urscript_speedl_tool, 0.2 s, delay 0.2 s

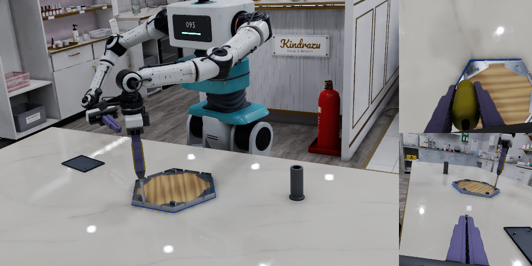R -380 640 1911, 57 24 -79, -81 0 -59, 2. L -224 579 1378, 0 100 0, -18 0 98, 34. Base. Camera 721, -2 34 94, 100 7 0

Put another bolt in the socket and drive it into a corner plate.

speedl(in_tool([0.000, 0.000, 0.000, 0.00, 0.00, 0.00]), a=5) # right
rq_move(255) # right
speedl(in_tool([-0.001, -0.003, -0.011, 0.00, 0.00, 0.00]), a=5) # left
rq_move(207) # left
set_base([0.000, 0.000, 0.00])
